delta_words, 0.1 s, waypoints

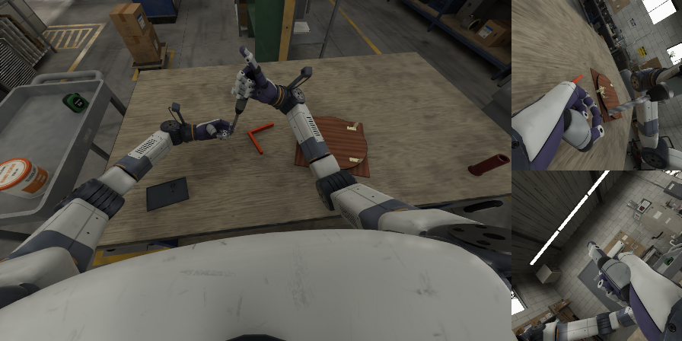R -47 265 393, -52 -32 -79, -69 -40 61, 0, tips 68 94 80, 21 36 65, 5 32 59, -11 29 56, -28 36 67. L -84 488 436, 89 -2 -46, -45 -25 -86, 0, tips 17 -40 106, 19 -52 108, 7 -44 66, -10 -41 59, -21 -41 53. Base. Camera 607, 0 87 50, 100 0 0

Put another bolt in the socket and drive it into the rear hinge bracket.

R up 1 near 1 tipaway 0t496502500i500500497m500504498r499503497l500501496 L up 7 near 1 tipaway 0t501497498i500503498m500500501r500500500l500500500 B500499500
